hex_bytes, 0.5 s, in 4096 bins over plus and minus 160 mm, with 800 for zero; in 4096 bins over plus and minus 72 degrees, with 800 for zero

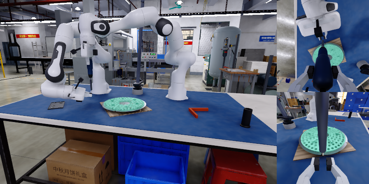R -317 277 1010, 95 17 25, 26 0 -97, 14. L -309 67 1013, 1 100 -1, -3 1 100, 36. Camera 380, 0 24 97, 100 -1 0

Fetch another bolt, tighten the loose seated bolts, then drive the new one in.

7A47F56D080F78C7F0E026457EC816800800800AAC
